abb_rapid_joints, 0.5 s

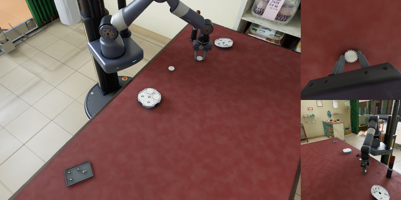R joints -55 57 65 0 57 90, 384 458 21, 1 0 -100, -57 -82 -1, 41. Torso joints 430. Base. Camera 1134 -415 966, -52 34 -78, 55 84 0
MoveAbsJ [-54.8,56.9,65.1,-0.2,57.4,90.0], vmax, fine, tool0;
g_MoveTo 41.3;
Set_torso [430.0];
Set_base [0.0,0.0,0.0];

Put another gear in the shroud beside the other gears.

MoveAbsJ [-54.6,55.0,64.8,-0.2,59.6,89.8], vmax, fine, tool0;
g_MoveTo 31.8;
Set_base [0.0,0.1,0.0];
